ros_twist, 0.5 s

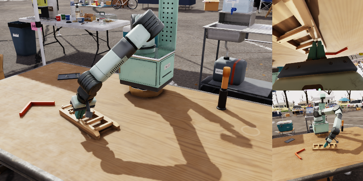R 492 -70 52, -16 -50 -85, 90 -42 8, 6. Camera 1232 675 616, -78 -47 -40, -52 86 0

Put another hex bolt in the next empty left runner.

twist: {linear: {x: 0.000, y: 0.000, z: -0.011}, angular: {x: 0.00, y: 0.00, z: 0.00}}
gripper: {position: 0.000}
